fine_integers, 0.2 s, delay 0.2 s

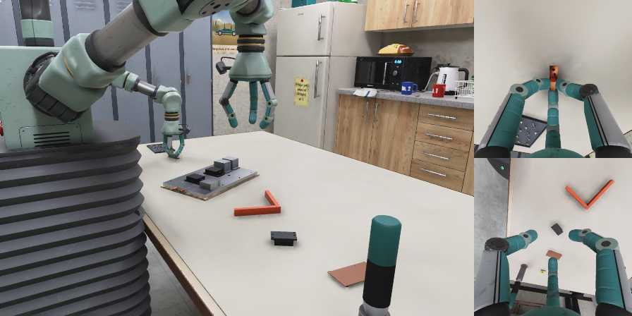R 416 -300 284, 0 0 -100, 98 -19 0, 58, tips 0 -37 147, 32 19 147, -32 19 146. L 491 441 19, -1 0 -100, -56 -83 1, 7, tips 0 11 146, 11 -5 146, -10 -5 146. Base. Camera -10 -979 421, 48 83 -27, 87 -50 1
41578,-29963,28397,24242,19912,21,5833,0,-3676,14676,3245,1862,14655,-3240,1851,14644,49107,44065,1895,29997,-9243,-138,694,0,1136,14632,1064,-513,14624,-985,-541,14620,0,0,0

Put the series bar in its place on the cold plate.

41551,-29977,28403,24243,19914,28,5818,0,-3610,14680,3224,1846,14652,-3295,1864,14643,49371,43351,5189,30471,-7547,-145,0,100,636,14432,443,40,14229,-585,-241,14420,0,-13,-1
